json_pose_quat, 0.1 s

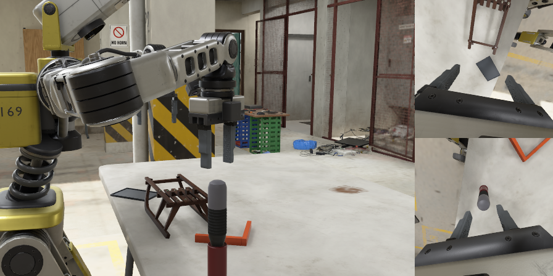R 313 -346 268, 0 0 -100, 87 50 0, 56. L 329 260 274, 0 0 -100, -100 -3 0, 103. Base. Camera 22 -1134 447, 32 93 -16, 95 -32 0
{"right": {"position": [0.313, -0.346, 0.268], "rotation": [0.000, -0.502, -0.865, -0.001], "gripper": 0.056}, "left": {"position": [0.329, 0.260, 0.274], "rotation": [0.001, 0.716, -0.698, 0.002], "gripper": 0.103}, "base": [0.000, 0.000, 0.000]}

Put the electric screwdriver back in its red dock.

{"done": true}
